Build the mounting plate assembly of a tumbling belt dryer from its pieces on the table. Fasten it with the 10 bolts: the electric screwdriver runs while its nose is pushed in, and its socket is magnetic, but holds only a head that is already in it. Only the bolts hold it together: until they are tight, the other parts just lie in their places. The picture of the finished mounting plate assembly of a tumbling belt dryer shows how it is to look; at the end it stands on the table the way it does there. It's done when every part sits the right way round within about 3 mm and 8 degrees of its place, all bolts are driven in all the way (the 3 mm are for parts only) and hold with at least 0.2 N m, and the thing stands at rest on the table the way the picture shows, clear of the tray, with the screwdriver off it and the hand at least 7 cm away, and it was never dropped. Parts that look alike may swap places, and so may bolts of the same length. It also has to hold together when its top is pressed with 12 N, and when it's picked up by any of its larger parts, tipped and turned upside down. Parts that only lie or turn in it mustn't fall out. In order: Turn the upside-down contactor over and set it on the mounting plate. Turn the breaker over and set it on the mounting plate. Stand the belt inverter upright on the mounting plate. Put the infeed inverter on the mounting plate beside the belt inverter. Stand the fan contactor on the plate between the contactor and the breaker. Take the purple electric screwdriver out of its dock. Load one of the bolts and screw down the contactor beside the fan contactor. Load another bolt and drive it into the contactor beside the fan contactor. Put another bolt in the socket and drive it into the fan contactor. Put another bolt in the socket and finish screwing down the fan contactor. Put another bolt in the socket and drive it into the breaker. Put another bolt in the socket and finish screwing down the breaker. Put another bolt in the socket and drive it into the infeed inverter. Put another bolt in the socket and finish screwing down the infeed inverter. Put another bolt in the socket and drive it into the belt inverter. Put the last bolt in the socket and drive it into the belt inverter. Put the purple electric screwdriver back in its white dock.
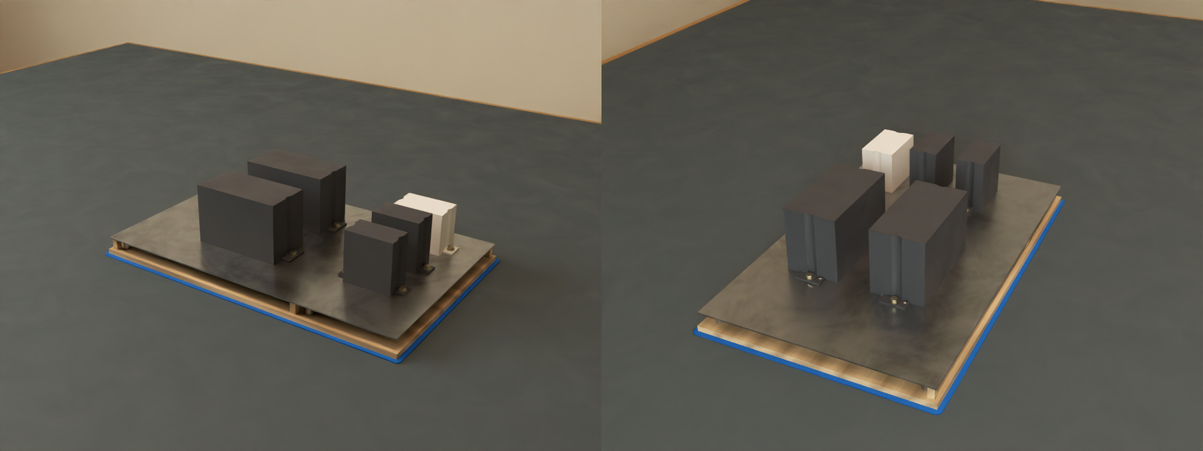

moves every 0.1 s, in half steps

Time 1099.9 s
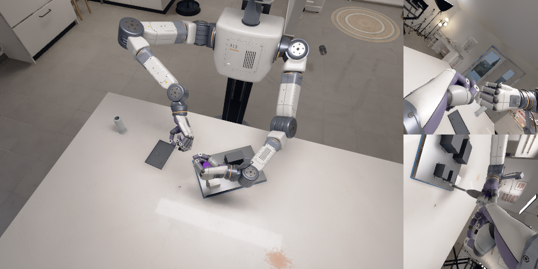C556 R479697366448560439584522450004t518534606i518561608m506544574r490540566l479539559e432634464 L499694357431498572571515568000t537435602i520464571m506466571r491471569l479473568e600707403

hold
hold
Lt498496497
hold
hold
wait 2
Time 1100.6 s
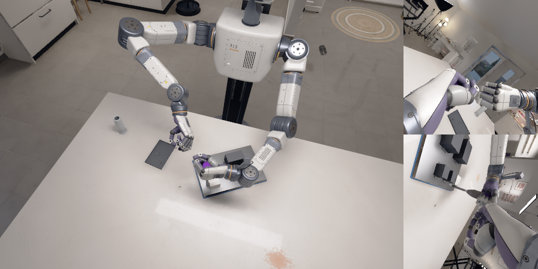C556 R479697366448560439584522450004t518534606i518561608m506544574r490540566l479539559e432634464 L499694357431498572571515568000t537434601i520464571m506466571r491471569l479473568e600707403

hold
hold
hold
hold
Lt497497499
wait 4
L502500502
L504502502
L504504502
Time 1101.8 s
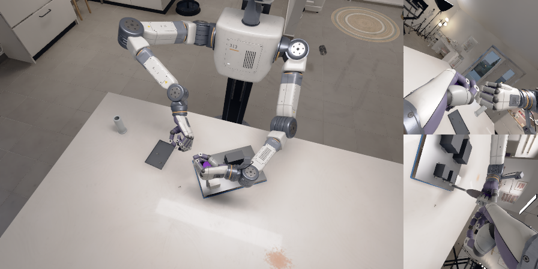C556 R479697366448560439584522450004t518534606i518561608m506544574r490540566l479539559e432634464 L499694358431498572571515568000t536435601i520464571m506466571r491471569l479473568e600707403

hold
L502502500
L502502500
L500502500
L500502502
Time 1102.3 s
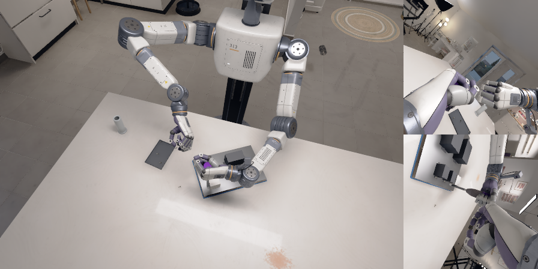C556 R479697366448560439584522450004t518534606i518561608m506544574r490540566l479539559e432634464 L500695358431498572571515568000t536435601i520464571m506466571r491471569l479473568e600708404

L500502502
L500502502l499487477
L498502500
L496504500
hold
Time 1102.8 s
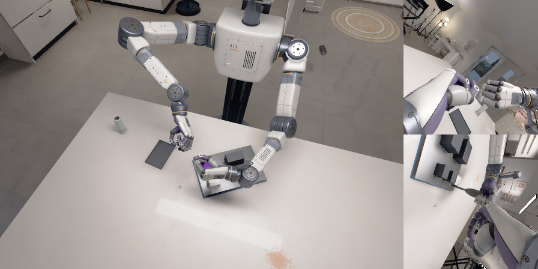C556 R479697366448560439584522450004t518534606i518561608m506544574r490540566l479539559e432634464 L499696358431498572571515568000t536435601i520464571m506466571r491471569l479472568e600708404

L498500504
L500500506
L502500506
L504500502
L504500498
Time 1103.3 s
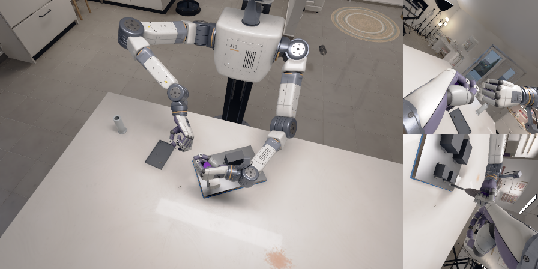C556 R479697366448560439584522450004t518534606i518561608m506544574r490540566l479539559e432634464 L499696358431499573572515568000t536435601i520464571m506466571r491471569l479472568e600708404

L504500496
L500500496t498496498
L496500498l498487478
L494500500
L496500502
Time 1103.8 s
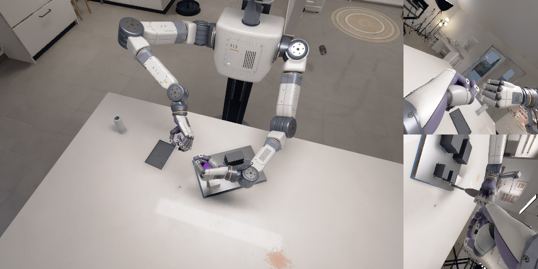C556 R479697366448560439584522450004t518534606i518561608m506544574r490540566l479539559e432634464 L499696358431499572572515568000t537435602i520464571m506466571r491471569l479473568e600708404

L500500504
L502498504
L504498502
hold
L500498500
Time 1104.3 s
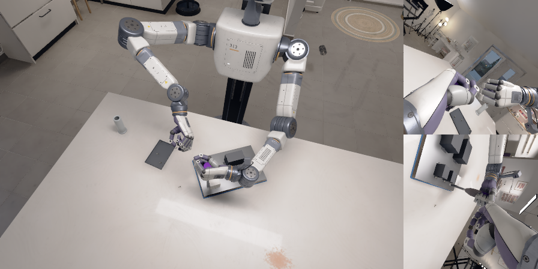C556 R479697366448560439584522450004t518534606i518561608m506544574r490540566l479539559e432634464 L500696358431499573572515568000t537435602i520464571m506466571r491471569l479473568e600708404

L498500500
hold
Lm499492484
hold
hold
hold
hold
hold
hold
hold
hold
hold
Lt497495498m500492485
hold
hold
hold
hold
hold
hold
hold
hold
hold
Li502493485
hold
hold
hold
Lt498495497
hold
hold
hold
hold
Lt497495497
Li501493485
hold
Lt497495497
hold
hold
hold
hold
hold
hold
hold
Lm500492484
Lt497496497
Li501493484
hold
hold
Lt498496499
hold
hold
Lt497496498
hold
hold
hold
Lm500492485
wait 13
Lt498496497
hold
hold
hold
hold
hold
hold
hold
hold
hold
Lt497497499
hold
hold
Li502493485
hold
hold
L500502500
L500504500
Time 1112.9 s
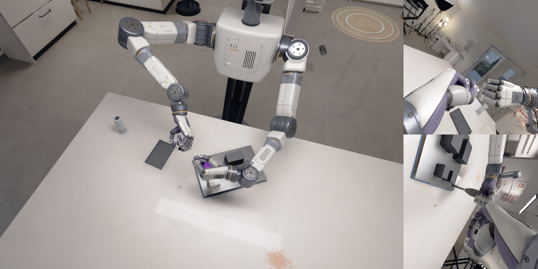C556 R479697366448560439584522450004t518534606i518561608m506544574r490540566l479539559e432634464 L499697358431499573572515568000t536435602i520464571m506466571r491471569l479473568e600708404

L500506500
L500508500
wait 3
Lt498496498
hold
L500506498e488506508
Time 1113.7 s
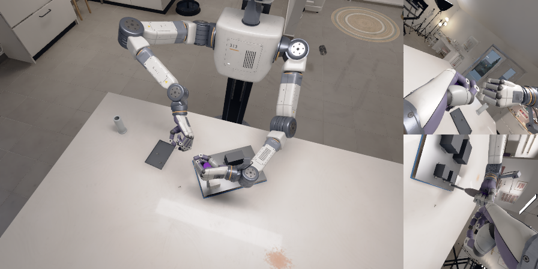C556 R479697366448560439584522450004t518534606i518561608m506544574r490540566l479539559e432634464 L499697358431500573572515568000t537435602i520464571m506466571r491471569l479473568e600708404

L500508498i501493484
R498504500500506498500
R498508504498512494500
R494516508496520490500 L502508498
R490524510494530486500
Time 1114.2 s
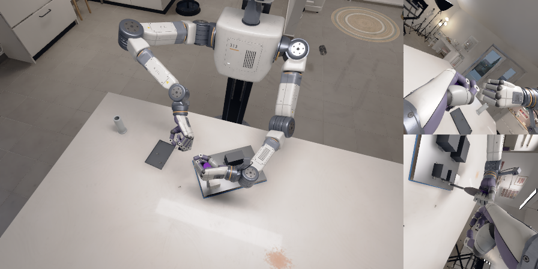C556 R479698367446561442581518444004t518534606i518561608m506544574r490540566l479539559e431636463 L499697358431500573572515568000t537435602i520464571m506466571r491471569l479473568e598709405

R486530512494540482500
R486532514492546480500 L500510498m499492485
R484534516492550480500e502538486
R484536518490552478500 Lt497495498
R486538518490552478500
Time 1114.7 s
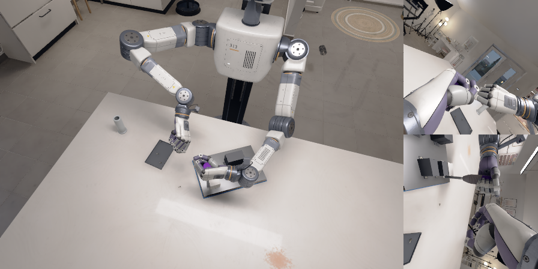C556 R475707372438568462554501416004t518534606i518561608m506544574r490540566l479539559e431647461 L499697358431500573572515568000t537435602i520464571m505466571r491471569l479473568e599709405

R484538520492552478500
R484540520492550478500e508532482
R484538518492550478500 Le496500504
R484538518492550478500
R484540518492550480500e512534484
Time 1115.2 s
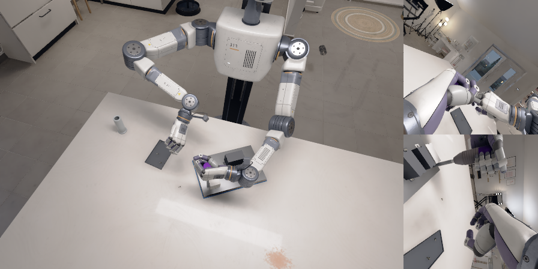C556 R471717378440579484510488401004t518534606i518561608m506544574r490540566l479539559e432657457 L499698358431500573572515568000t537435602i520464571m505466571r491471569l479473568e598709405

R482536516492552478500 L500508498e498502502
R482538518490552478500e510532488
R480540518492552478500 L502510498
R482536516492550478500
R480538518492550478500
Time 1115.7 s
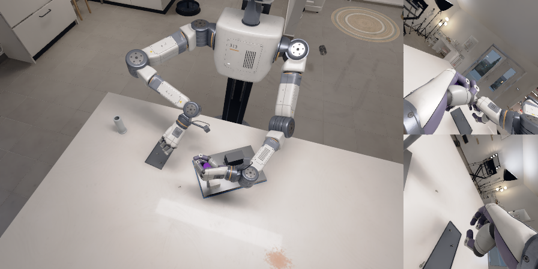C556 R466726384454589502463483409004t518534606i518561608m506544574r490540566l479539559e434665455 L499698358431500573572515568000t537435602i520464571m505466571r491471569l479473568e598709405

R480540520492550480500
R480540522492552478500e504528504 Lt497495497m500492484
R480540522492552478500
R480536522492550478500 L500510498
R480538522492550478500
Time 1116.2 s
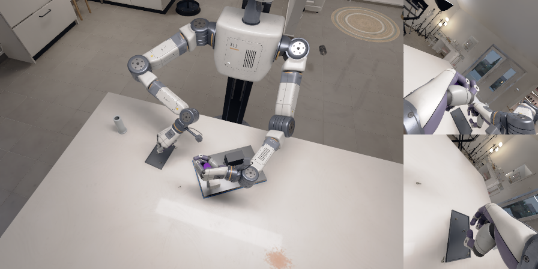C556 R462737390476596511424488436004t518534606i518561608m506544574r490540566l479539559e435673457 L499698358431500572572515568000t537435602i520464571m505466571r491471569l479473568e598708405

R480538520492548480500
R480540520492544480500
R484536516494536484500e496518514
R488532512496528488500
R492526506498516494500
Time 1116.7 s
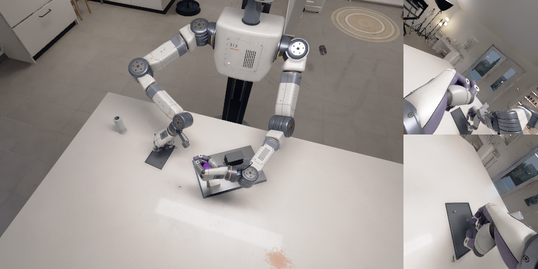C556 R459746395495599510406499467004t518534606i518561608m506544574r490540566l479539559e434680461 L499698358431500572572515568000t537435602i520464571m505466571r491471569l479473568e598709405

R496520502500508496500
R498510498500504498500
Lm500492485
L502508498
Lt498496497
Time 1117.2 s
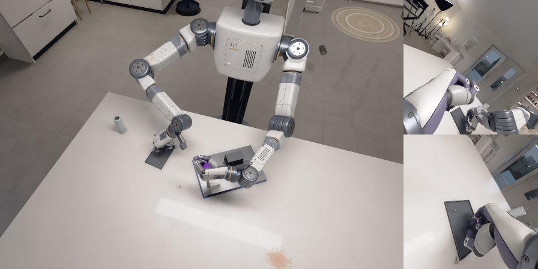C556 R458748395497599510404500471004t518534606i518561608m506544574r490540566l479539559e434681461 L499698358431500572572515568000t537435602i520464571m506466571r491471569l479473568e598709405

hold
L500510498
hold
hold
hold
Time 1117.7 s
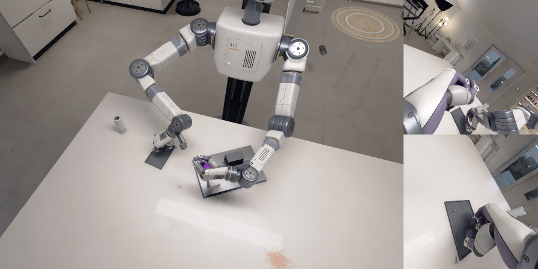C556 R458748395497599510404500471004t518534606i518561608m506544574r490540566l479539559e434681461 L499698358431500572572515568000t537434601i520464571m506466571r491471569l479473568e598709405

Li501493485
hold
hold
Lt497496498
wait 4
Lt497497499
L502510498
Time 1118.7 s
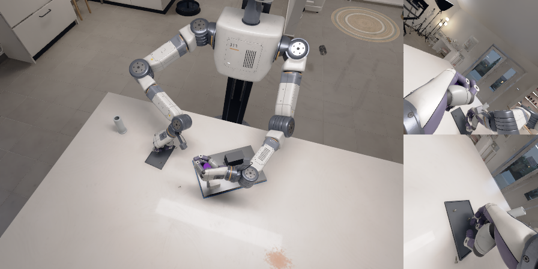C556 R458748395497599510404500471004t518534606i518561608m506544574r490540566l479539559e434681461 L499698358431500572572515568000t537435601i520464571m506466571r491471569l479473568e598709405

Le474518518
hold
hold
L500508498
hold
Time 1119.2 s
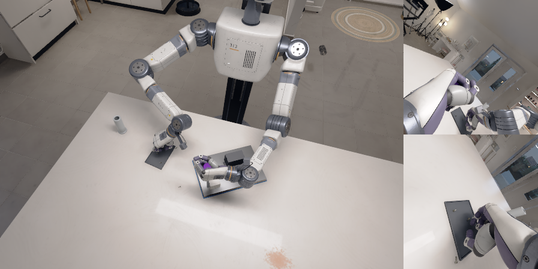C556 R458748395497599510404500471004t518534606i518561608m506544574r490540566l479539559e434681461 L499698358431500572572515568000t536435602i520464571m506466571r491471569l479473568e595711407

L500510498
hold
Lt498496498
hold
hold
Lm499492484
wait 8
Li501493484
hold
hold
hold
hold
Lm500492485
hold
hold
Lt497495498
hold
hold
hold
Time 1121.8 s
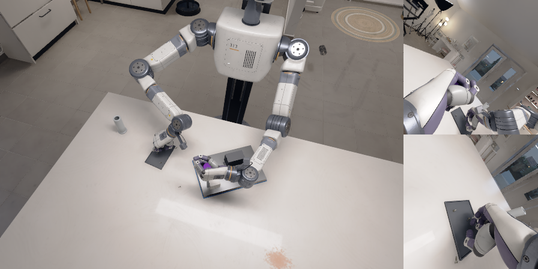C556 R458748395497599510404500471004t518534606i518561608m506544574r490540566l479539559e434681461 L499698358431500573572515568000t537435602i520464571m505466571r491471569l479473568e595711407

hold
hold
hold
hold
Lt497495497
hold
hold
hold
Lm500492484
Lt498495497
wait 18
Lt497496497
hold
hold
hold
Li502493485
hold
hold
hold
hold
hold
hold
hold
Lm499492485
hold
Li501493484
Lt497496499
hold
hold
hold
hold
hold
hold
hold
Lt498495497
hold
Lm500492484
hold
hold
hold
hold
hold
hold
hold
Lt497495497
hold
hold
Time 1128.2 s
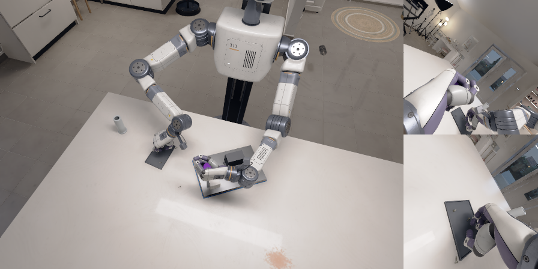C556 R458748395497599510404500471004t518534606i518561608m506544574r490540566l479539559e434681461 L499698358431500573572515568000t537435602i520464571m505466571r491471569l479473568e595711407

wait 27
Li501493485
hold
hold
hold
hold
hold
hold
hold
hold
hold
R498500498500494500500 L502508498m500492485
R496500498500488500500 L500504498
R492500496500476500500 L500500498
R490498496500466500500 L500496500
R488496496498456500500e476478532 L500492500
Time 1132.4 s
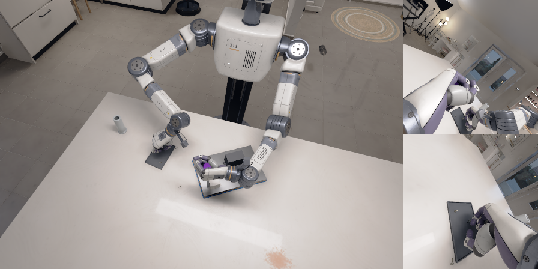C556 R457748394496599510410500457004t518534606i518561608m506544574r490540566l479539559e432680464 L499698358431500573572515568000t537435602i520464571m506466571r491471569l479473568e595711407

R486496496498448502500 L500486500t497496497
R486494496498444502500 L498468500
R486494498498444500500 L494452502
R486494496498444500500 L494440502
R486494494498444500500 L496430502
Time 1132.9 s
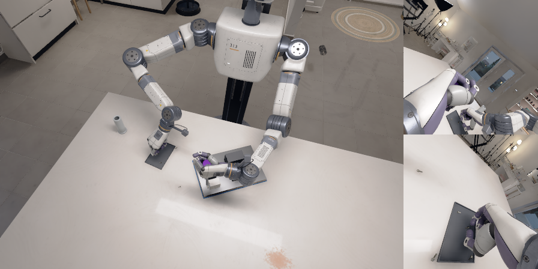C556 R453747393491599505440499420004t518534606i518561608m506544574r490540566l479539559e425674475 L498690358431498573572515568000t536434601i520464571m506466571r491471569l479473568e595709406

R486496494498446500500e479476542 L510428508
R486498496498450500500 L524438522498500500500t498497499
R488504498498460500500 L545452541498500502500e556520507
R490508500498470500500 L563466555
R496510502500482500500 L575478563498502502500
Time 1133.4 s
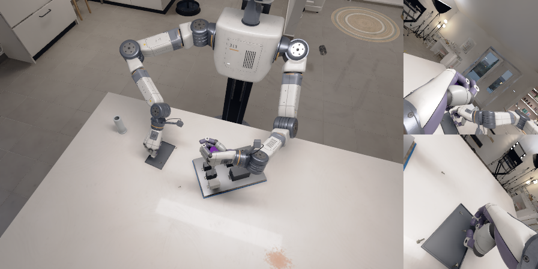C556 R450747391489599500475498403004t518534606i518561608m506544574r490540566l479539559e422670483 L506675365431498572571516568000t536435601i520464571m506466571r491471569l479473568e606712406

R500510500500490500500 L579480565498502504500
L575484563
L567488557498500502500
L551492545
L536496530498502502500
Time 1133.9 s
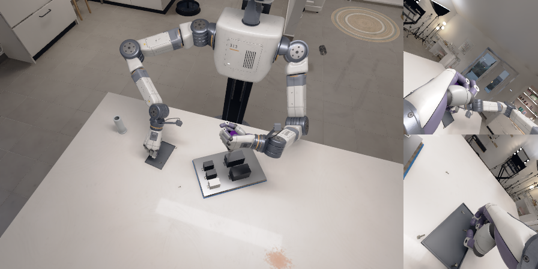C556 R450748391490599500480498402004t518534606i518561608m506544574r490540566l479539559e422671483 L524672380431497572570518569000t536435601i520464571m506466571r491471569l479473568e623719415

L518498514
hold
hold
hold
hold
hold
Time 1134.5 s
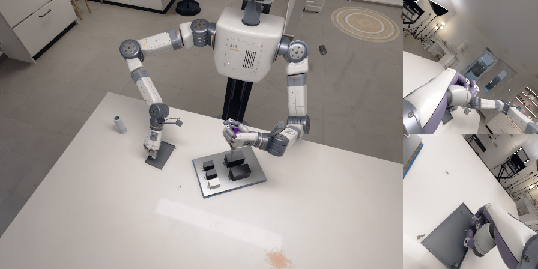C556 R450748391490599500480498402004t518534606i518561608m506544574r490540566l479539559e422671483 L526672382431497573571519568000t536435601i520464571m506466571r491471569l479473568e625720416

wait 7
Lt498496498
hold
Li502493484
Ll499487477
R500502500t500498500i500501500 L498498500
R500510500500498500500 L486498498498500498500
R500518502500496500500 L470498494
R500524502500496500500 L446498489
R502524500500496500500 L426498487
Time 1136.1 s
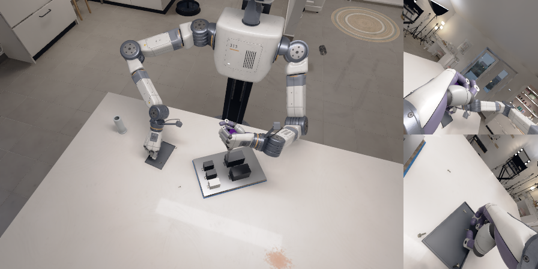C556 R450751391489599500481498402006t518532606i518562608m506544574r490540566l479539559e422672483 L521672380432497573571519568000t537435602i520464571m506466571r491471569l479473568e620719414

R502522500 L412496485
R500516500 L404496485l498487478e430478475
R498512500 L402496487e440468469
R500510502 L404496487m499492485e444464469
L414498487i501493485
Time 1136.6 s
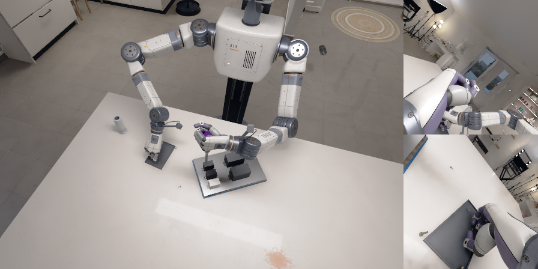C556 R450755391489599499482497402006t518532606i518562607m506544574r490540566l479539559e422674482 L497671377432497573571519567000t537435602i520464571m505466571r491471569l479473568e603713407

L426500487
L444500489
L464498492498498498500
hold
Rt500500501 L496500498t497495498
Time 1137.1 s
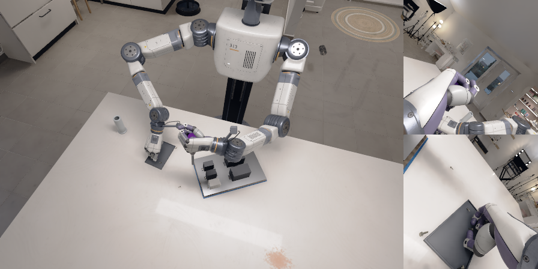C556 R450755391489599499482497402006t518532606i518562607m506544574r490540566l479539559e422674483 L485671375432498573571520567000t537435602i520464571m505466571r491471569l479473568e593709406

L500500500
hold
Rt500499501i499501501 Lm500492485
Ri499501502
R500508502
hold
R500510502t500499501
hold
Rt500501500i500499500r500500499
Rt501504499i501497499m500500498r500500498l500500499
Rt501506498i501494498m500500497r500500497l500500497
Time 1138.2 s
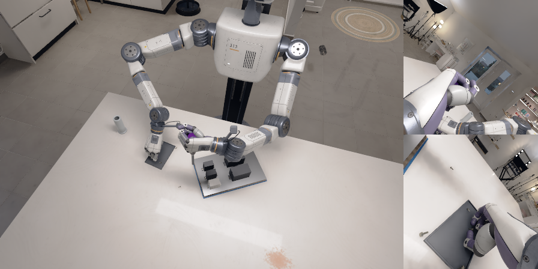C556 R450755391489599499482497402004t517533606i518561607m506544574r490540566l479539559e423674482 L485671375431498573571519568000t537435602i520464571m505466571r491471569l479473568e593709406

Rt501506498m500500497r500500497l501500497
R500508504m500500497r500500497
Ri500498500m500500497r500500497l501501498
Rt500502500i500498500m500500497r500500497l500500498
R498506504m500500497r500500497l500500498
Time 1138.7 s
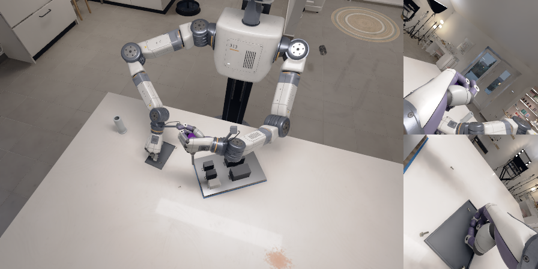C556 R450755391490599499482497402000t518539604i519555605m506544569r491540561l479540555e423674482 L485671375431498573571519568000t537435602i520464571m505466571r491471569l479473568e593709406

R500500500500500500500t500502500i500498501m500500497r500500497l500500498 Lt497495497
Rt500502500i500498501m500500497l500501498 Lm500492485
Rt500503499i500497500m500500497r499501498l500501498
Rt500504499i500497500 Ll499487479
Rm500501498l500501499
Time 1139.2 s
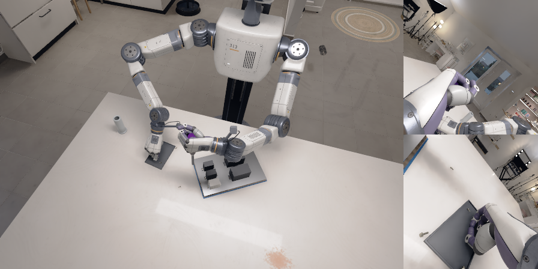C556 R450755391490599499482497402000t518540605i519554606m506544564r490541557l479541552e423674482 L484671375431498573571519568000t536435602i520464571m505466571r491471569l479473568e593709406

Rt500503499m500501498r500501498l500501499
Rt500498501i500502501m500501499r500501499
Rt499500500i500500501m500499504r500501502l500499502
Rt500503499i500498499
Rt500505498i500496499m500500502r500501501l500500501
